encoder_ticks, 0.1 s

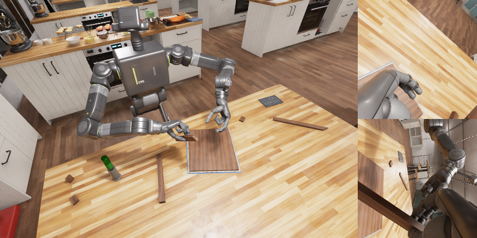R joints 61 30 -56 96 -85 46 99, 521 37 220, 56 48 -67, -42 87 27, 7, tips 15 36 124, 23 58 126, 6 57 125, -10 43 56, -22 42 50. L joints 61 59 -53 110 70 -55 113, 538 177 250, 21 -88 -43, -73 -44 52, 48, tips 15 -15 124, 24 -78 125, 6 -78 125, -10 -40 66, -21 -39 60. Torso joints 280. Base. Camera 1011 -166 850, -68 25 -69, 41 91 -7
2740,2386,1406,3142,1078,2567,3178,7,15,36,124,23,58,126,6,57,125,-10,43,56,-22,42,50,2743,2723,1442,3303,2841,1419,3332,48,15,-15,124,24,-78,125,6,-78,125,-10,-40,66,-21,-39,60,280,0,0,2048

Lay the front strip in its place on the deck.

2734,2340,1398,3126,958,2448,3283,0,17,54,118,22,49,122,5,50,121,-11,43,56,-21,41,51,2745,2721,1442,3303,2839,1416,3334,48,15,-15,124,24,-78,125,6,-79,125,-10,-40,66,-21,-39,60,280,0,0,2048
